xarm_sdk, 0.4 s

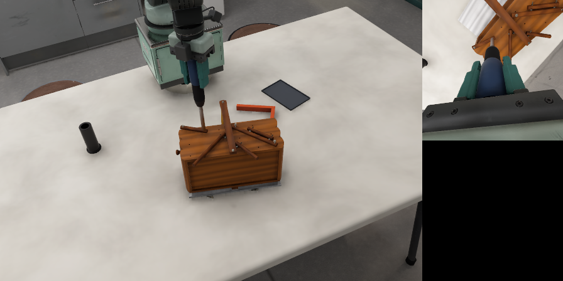R 460 -100 329, 6 -1 -100, 80 60 4, 35. Camera 1240 -337 920, -67 22 -70, 39 92 -8
arm.set_servo_cartesian([459.8, -99.8, 329.0, 177.8, 2.3, 126.8])
arm.set_gripper_position(313)

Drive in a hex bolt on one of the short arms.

arm.set_servo_cartesian([459.4, -98.8, 329.0, 178.0, 2.4, 126.8])
arm.set_gripper_position(4)
